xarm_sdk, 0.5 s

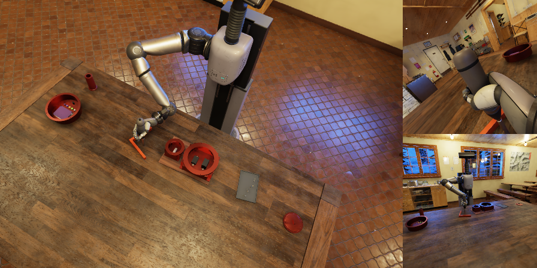R 549 -174 147, 93 30 -20, 31 -95 -1, 0, tips 14 41 100, 18 47 105, 4 46 104, -11 46 104. Base. Camera 977 258 1168, -50 -17 -85, -47 88 10
arm.set_servo_cartesian([548.6, -174.5, 147.0, -176.0, -78.2, 13.9])
arm.set_gripper_position(0)
arm.move_thumb(14.2, 40.9, 100.2)
arm.move_index(17.8, 47.0, 104.6)
arm.move_middle(3.8, 45.9, 104.0)
arm.move_ring(-10.9, 46.3, 103.7)
base.move(0.0, 0.0, 0.0)

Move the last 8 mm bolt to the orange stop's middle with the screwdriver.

arm.set_servo_cartesian([540.7, -165.7, 147.0, -175.8, -77.9, 13.7])
arm.move_thumb(16.9, 48.4, 96.9)
arm.move_index(16.6, 38.2, 100.5)
arm.move_middle(3.9, 45.8, 104.0)
arm.move_ring(-10.9, 45.6, 103.6)
